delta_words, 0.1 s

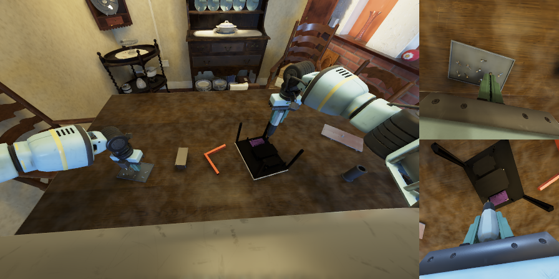R 304 428 479, 1 100 0, -100 1 -6, 33. L -339 585 319, 0 100 0, 99 0 -11, 2. Base. Camera 630, 0 76 64, 100 0 0

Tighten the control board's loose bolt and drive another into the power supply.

R down 5 tipaway 0 close 10 L away 1 tipaway 0 close 2 B500500500
